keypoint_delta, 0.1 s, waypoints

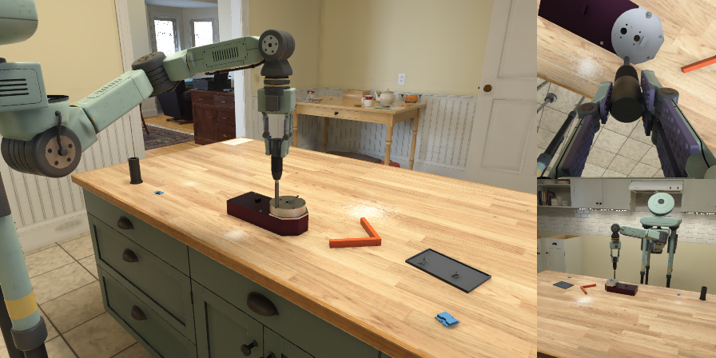R 19 224 910, 0 100 0, 96 0 -28, 30. Base. Camera 1222, 0 32 95, 100 1 0

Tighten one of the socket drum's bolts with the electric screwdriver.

R499504499530501494473500510 B500500500
